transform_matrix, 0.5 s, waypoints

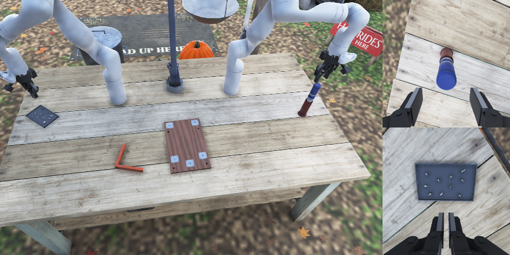R 127 -713 912, 0 0 -100, -65 -76 0, 6. L 297 688 1030, -1 0 -100, 34 -94 0, 62. Camera 1171 -114 1844, -61 12 -78, 15 99 3
right matrix: 0.763 -0.646 -0.003 0.127 -0.646 -0.763 0.000 -0.713 -0.002 0.002 -1.000 0.912; gripper: 0.006
left matrix: 0.939 0.344 -0.005 0.297 0.344 -0.939 0.003 0.688 -0.004 -0.005 -1.000 1.030; gripper: 0.062

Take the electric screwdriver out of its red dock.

right matrix: 0.708 -0.699 -0.101 0.156 -0.692 -0.715 0.095 -0.710 -0.139 0.003 -0.990 0.805; gripper: 0.008
